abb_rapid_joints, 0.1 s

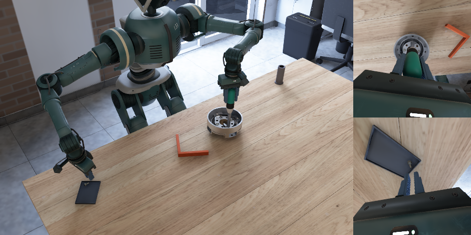R joints -24 80 11 82 -85 80 68, 322 -561 40, -4 22 -97, -99 -16 0, 12. L joints 93 26 -88 94 -87 93 43, 467 76 196, 0 1 -100, -42 -91 -1, 34. Torso joints 356. Base. Camera 1354 -945 1130, -61 50 -61, 64 77 -2
T_ROB_R: MoveAbsJ [-24.1,80.3,11.2,81.9,-84.7,80.5,68.2], vmax, fine, tool0;
T_ROB_R: g_MoveTo 11.6;
T_ROB_L: MoveAbsJ [92.8,25.7,-87.9,93.8,-87.3,93.4,43.2], vmax, fine, tool0;
T_ROB_L: g_MoveTo 34.4;
Set_torso [356.4];
Set_base [0.0,0.0,0.0];

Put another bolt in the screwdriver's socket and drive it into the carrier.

T_ROB_R: MoveAbsJ [-23.6,80.5,10.6,81.8,-84.5,80.4,68.2], vmax, fine, tool0;
T_ROB_L: MoveAbsJ [92.2,25.7,-88.3,93.8,-87.8,92.9,43.1], vmax, fine, tool0;
T_ROB_L: g_MoveTo 15.2;
